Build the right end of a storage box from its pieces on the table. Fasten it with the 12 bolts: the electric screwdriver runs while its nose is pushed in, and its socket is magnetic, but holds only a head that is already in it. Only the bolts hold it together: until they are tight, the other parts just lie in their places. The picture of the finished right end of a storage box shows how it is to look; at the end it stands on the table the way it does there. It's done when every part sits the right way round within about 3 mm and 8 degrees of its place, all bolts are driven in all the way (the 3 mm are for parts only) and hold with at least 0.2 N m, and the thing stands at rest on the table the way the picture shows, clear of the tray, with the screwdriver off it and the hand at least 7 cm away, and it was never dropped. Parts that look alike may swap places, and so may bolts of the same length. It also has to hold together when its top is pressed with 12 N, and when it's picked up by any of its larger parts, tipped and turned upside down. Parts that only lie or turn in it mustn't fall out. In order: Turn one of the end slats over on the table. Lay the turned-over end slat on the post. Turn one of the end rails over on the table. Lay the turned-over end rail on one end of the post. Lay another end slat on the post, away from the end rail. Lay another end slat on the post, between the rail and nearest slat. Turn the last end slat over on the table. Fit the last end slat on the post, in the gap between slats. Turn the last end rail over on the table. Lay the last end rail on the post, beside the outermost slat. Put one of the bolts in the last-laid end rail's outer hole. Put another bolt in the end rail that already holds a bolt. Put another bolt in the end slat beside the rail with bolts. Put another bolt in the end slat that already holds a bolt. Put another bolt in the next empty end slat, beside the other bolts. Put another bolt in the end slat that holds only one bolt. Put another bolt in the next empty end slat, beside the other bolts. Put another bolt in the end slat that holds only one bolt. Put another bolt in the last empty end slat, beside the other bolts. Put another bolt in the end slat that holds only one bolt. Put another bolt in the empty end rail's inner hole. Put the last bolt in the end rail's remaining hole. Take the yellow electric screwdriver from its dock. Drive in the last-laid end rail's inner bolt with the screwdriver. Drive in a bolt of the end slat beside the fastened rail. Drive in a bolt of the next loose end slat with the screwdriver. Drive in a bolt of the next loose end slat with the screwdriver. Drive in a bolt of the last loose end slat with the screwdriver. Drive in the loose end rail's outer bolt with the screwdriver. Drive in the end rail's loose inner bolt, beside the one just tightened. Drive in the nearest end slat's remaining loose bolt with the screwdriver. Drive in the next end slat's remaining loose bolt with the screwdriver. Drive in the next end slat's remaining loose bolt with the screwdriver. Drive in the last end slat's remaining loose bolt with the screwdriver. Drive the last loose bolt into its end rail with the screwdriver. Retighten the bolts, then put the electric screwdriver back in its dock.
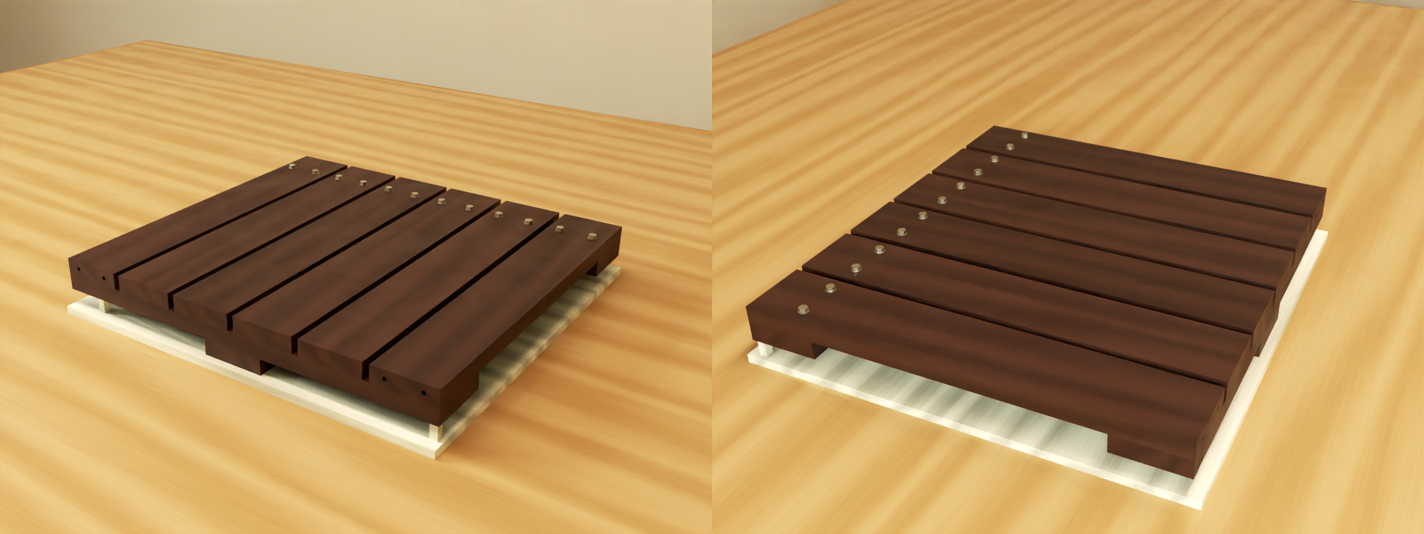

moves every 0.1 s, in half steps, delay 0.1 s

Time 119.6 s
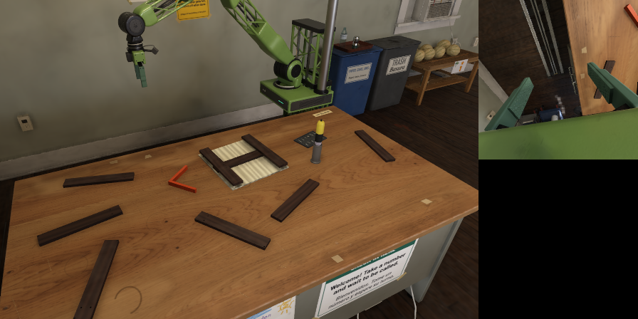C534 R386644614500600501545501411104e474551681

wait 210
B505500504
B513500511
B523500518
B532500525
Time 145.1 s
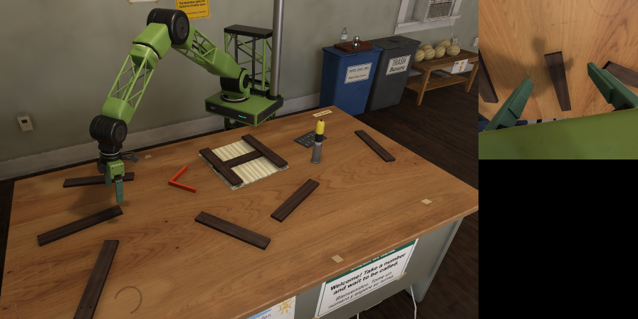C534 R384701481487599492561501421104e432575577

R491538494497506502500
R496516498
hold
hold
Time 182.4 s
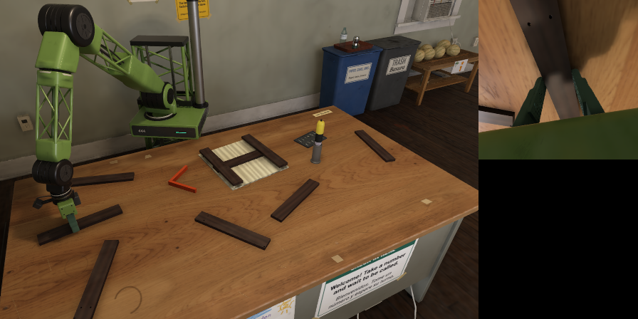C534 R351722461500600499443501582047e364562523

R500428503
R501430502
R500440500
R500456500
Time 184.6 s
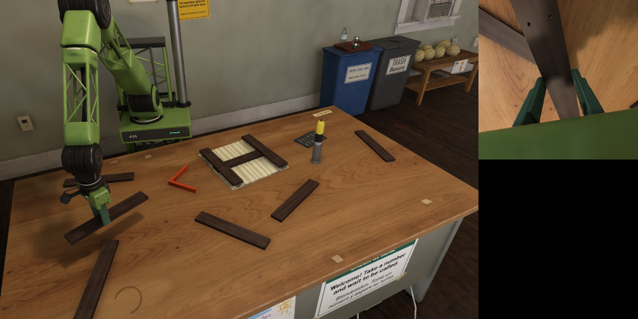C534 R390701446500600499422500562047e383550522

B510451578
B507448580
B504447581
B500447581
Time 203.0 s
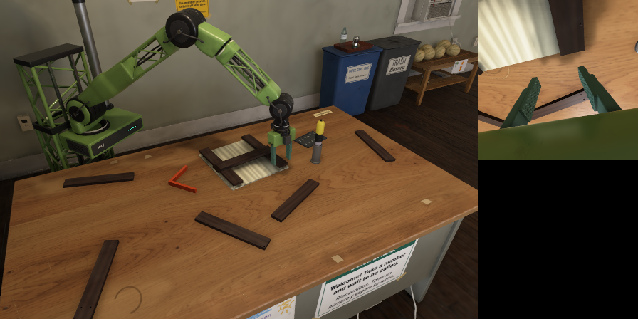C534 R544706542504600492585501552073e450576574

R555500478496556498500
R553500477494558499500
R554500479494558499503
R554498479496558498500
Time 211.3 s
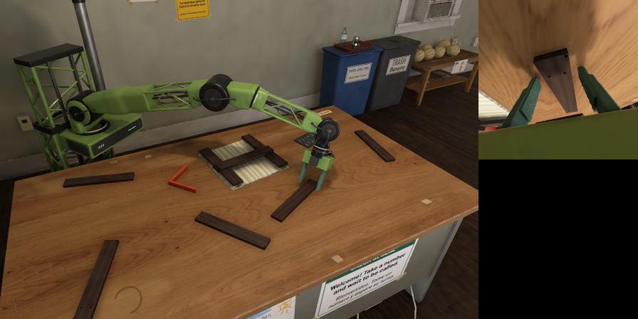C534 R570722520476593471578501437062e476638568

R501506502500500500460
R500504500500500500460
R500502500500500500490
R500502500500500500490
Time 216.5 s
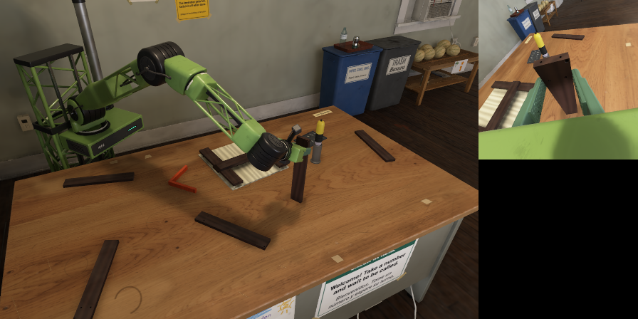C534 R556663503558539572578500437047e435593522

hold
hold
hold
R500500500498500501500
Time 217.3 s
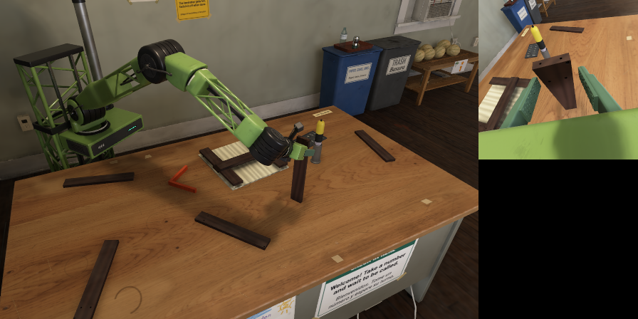C534 R557664504554549568578500438074e435591523

R501512502457500533500
R500512497454500535503
R500508497455500537500
R499510496455502537500
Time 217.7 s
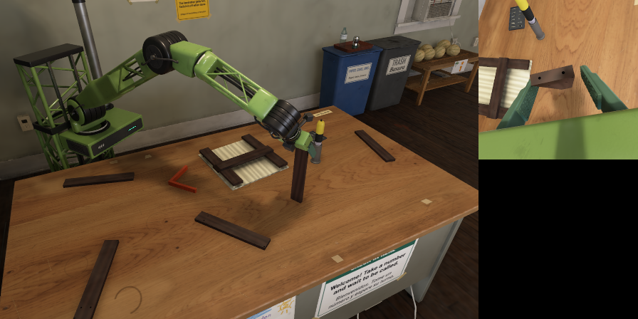C534 R557667503538580547578500438078e438586532

R498512497455500537500
R496506498455500537504
R498506497453500538500
R497504495453500538503
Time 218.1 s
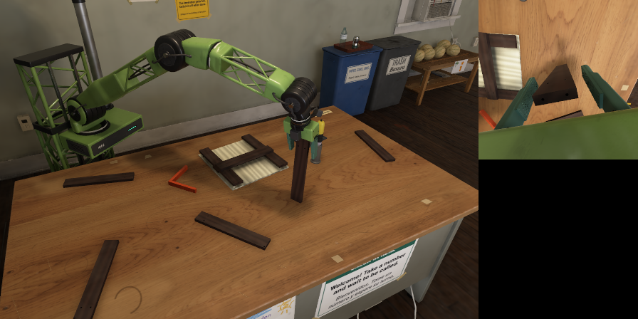C534 R556668502513598518578501437082e445588543

R497502495453500538500
R497502495453500538503
R496498498455500537500
R496496498455500537500
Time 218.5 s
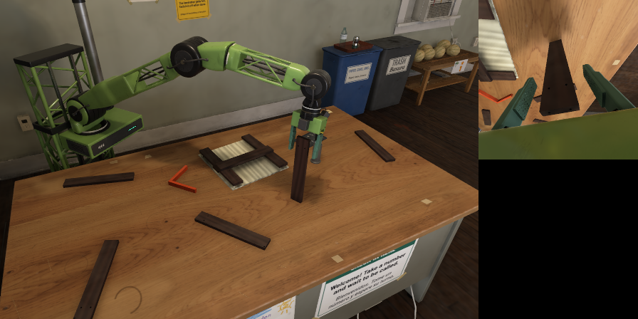C534 R555668501486598484578501437088e456597553

R495494496457500536500
R497494500460500533500
R497496500467500526500
R500498500477500519505
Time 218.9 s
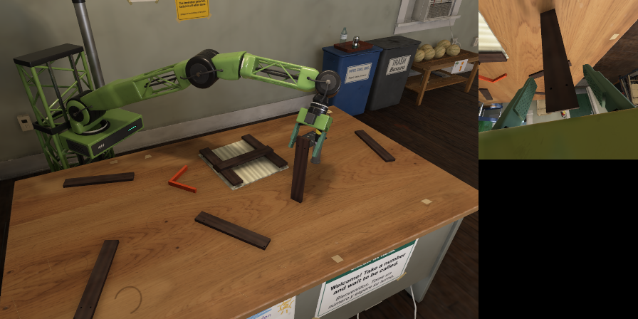C534 R555667501464583457578500437088e466611563

R500496500488500511500
R500502500
hold
hold
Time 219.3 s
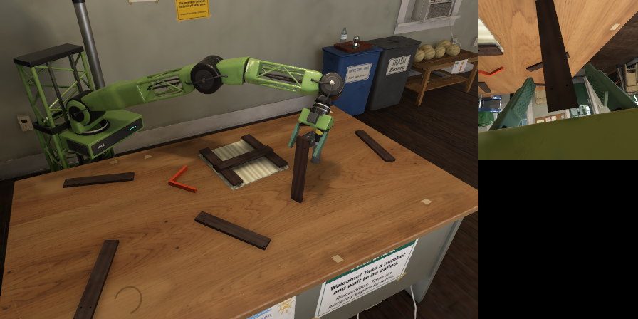C534 R555666501459577451578501437093e470618566

hold
hold
R500500500500500500503
R500500500500500500503
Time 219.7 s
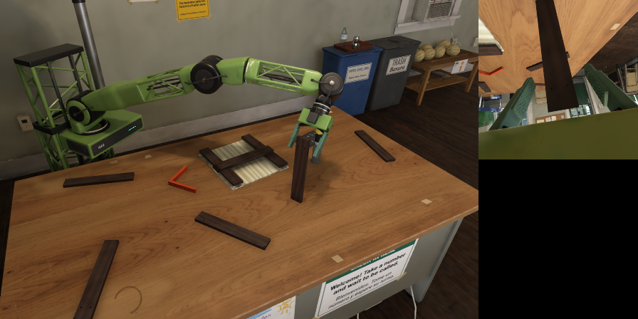C534 R555666501459577451578501437093e470618566

R500500500500500500494
hold
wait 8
R500500500500500500464
hold
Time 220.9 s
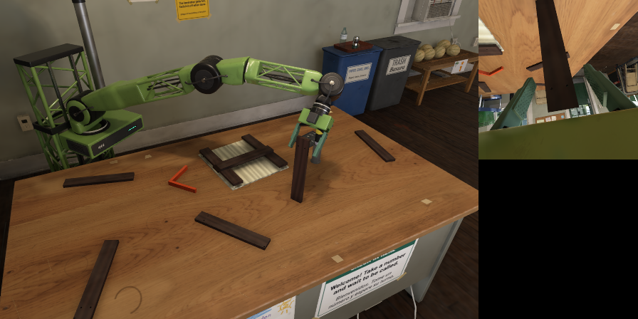C534 R555666501459577451578501437090e470618566

hold
hold
R497502500500500500460
R497502500500500500460
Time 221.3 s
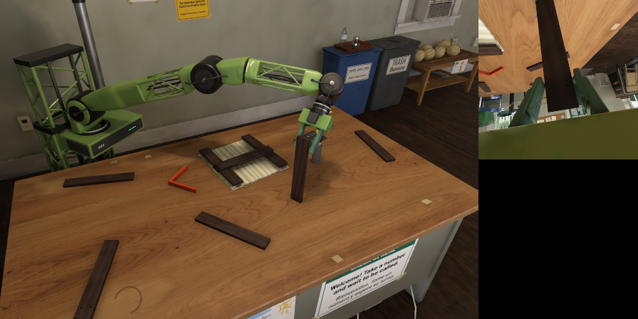C534 R555666501459577451578501437054e470618566

R500500500500500500460
R502500499500500500490
R500500500500500500490
R498490497505500497490
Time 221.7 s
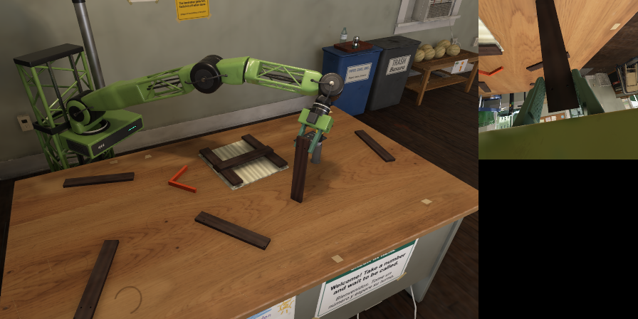C534 R555667501459577450578501437047e470617566

R495478493511500492500
R487478485522500482500
R482492478530500474500
R477506475539500468500
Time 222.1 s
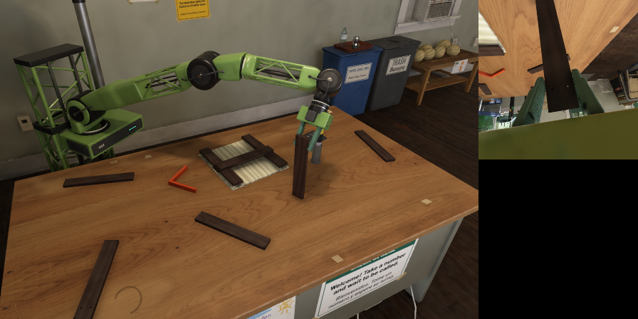C534 R553664499465583457578501437047e466610562

R478522476543500467500
R478534476543500467500
R482546474542500466500
R483558476543500464500
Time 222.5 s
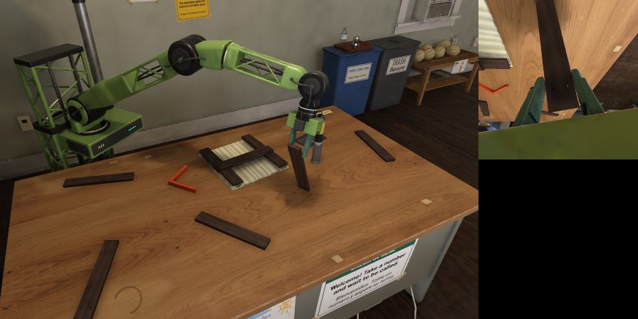C534 R549668494486598484578501437047e452593551

R482568478543500464500
R483576480542500466500
R485578482542500466500
R488582484542500466500
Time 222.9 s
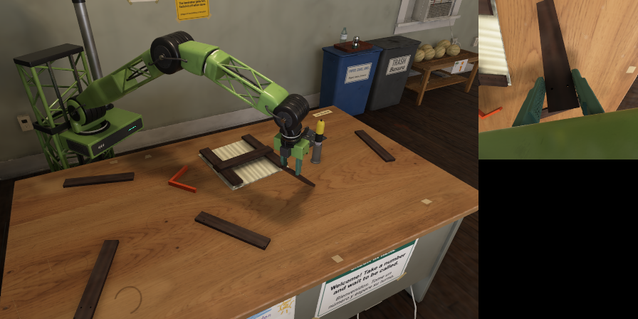C534 R545682489512598516578501438047e442588536

R488588486542502466500
R490590490540500469500
R494586492536500472500
R498580497532500475500
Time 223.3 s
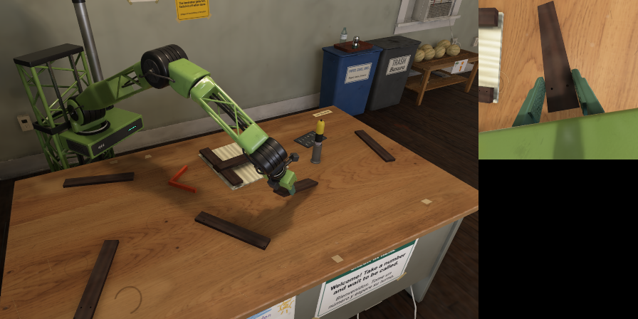C534 R542700486534583543578500438047e437597521

R500574500525500477500
R501562502520500483500
R501548502515500490500
R501528502
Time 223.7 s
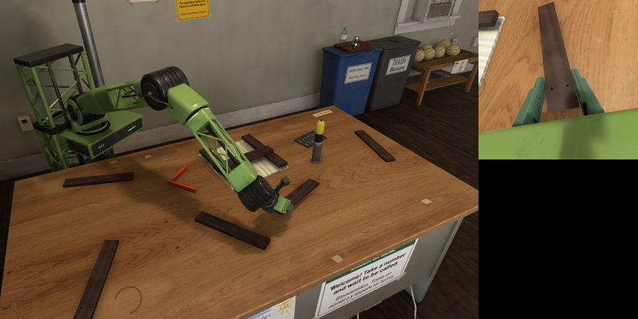C534 R542716485546567558578500438047e437612511

R500510500502500499500
R500502500
hold
hold
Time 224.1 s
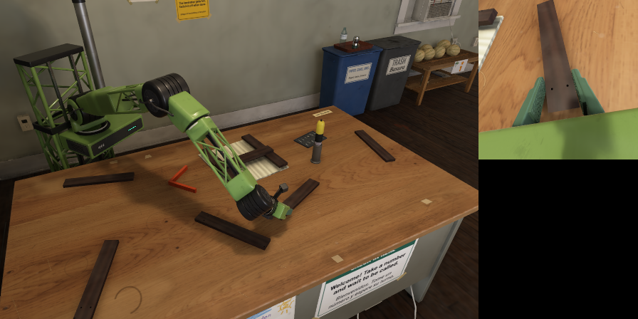C534 R542720486548564561578500438047e438615509

hold
R500504500
R499508498
R499510498
R497508500
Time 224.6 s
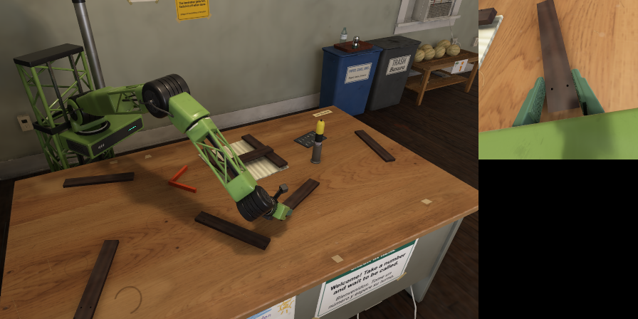C534 R542721486548563561578501438047e438616509

R497506500
R497504500
R500500500
hold
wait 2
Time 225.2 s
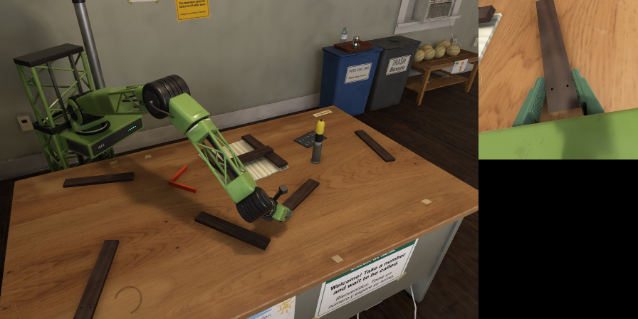C534 R542722486548564561578501438047e438616509

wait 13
R497500500500500500514
R497500500500500500511
hold
hold
R500494500500500500503
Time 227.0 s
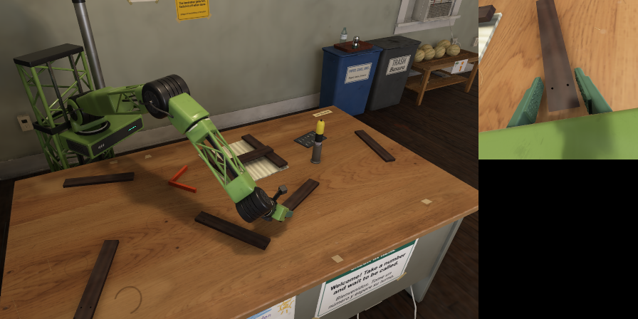C534 R542722485548564561578500438059e438616508

R500474500
R498458501498492501503
R497458507493474505500
R495472511489458505500
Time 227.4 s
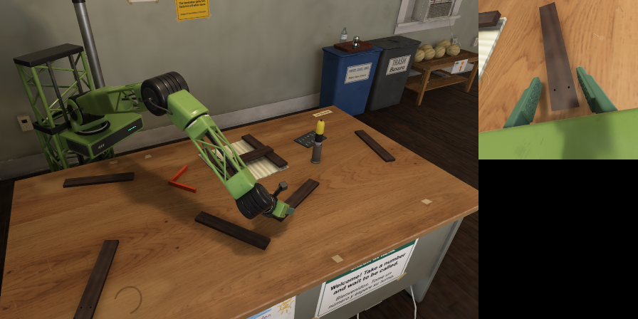C534 R541716486546564561580500439064e437614509

R495488513487448506500
R496500512486444508500
R498508511485444506500
R497506510485444503505
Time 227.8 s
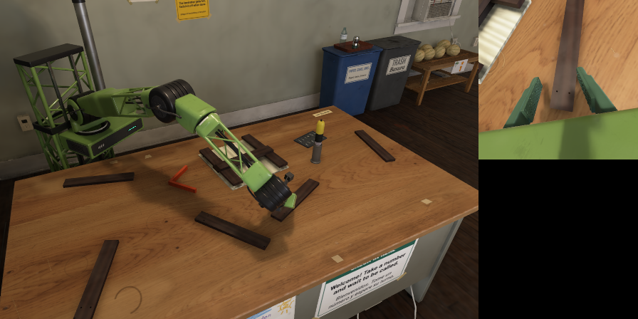C534 R540713488519572567596500472064e444623511

R496506508486444500500
R497508507486444500500
R499504508484444499500
R500508507485444496500
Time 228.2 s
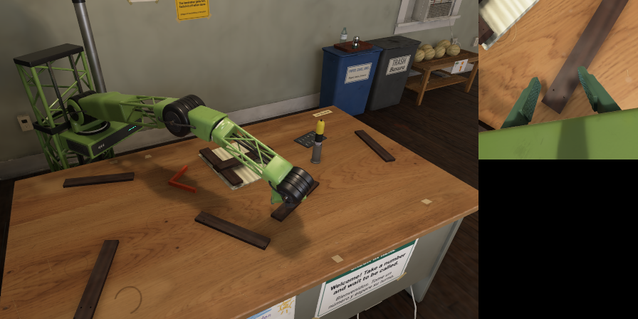C534 R539713489492580560599500514069e452639516

R501504504487444495500
R504506502487444495500
R504508502487442492503
R502502503487442489503
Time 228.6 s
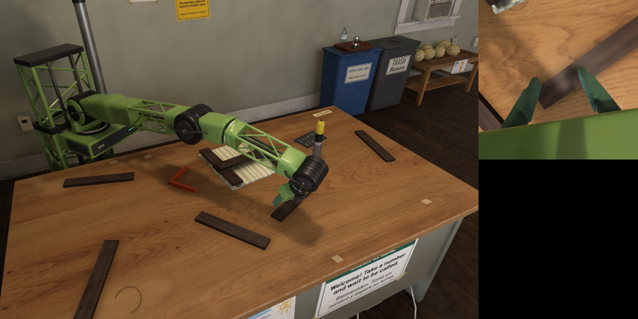C534 R540715490473586543585500553069e459650523

R504502502487444489496
R508502504489444488500
R511504502491444487500
R511500502492444486500
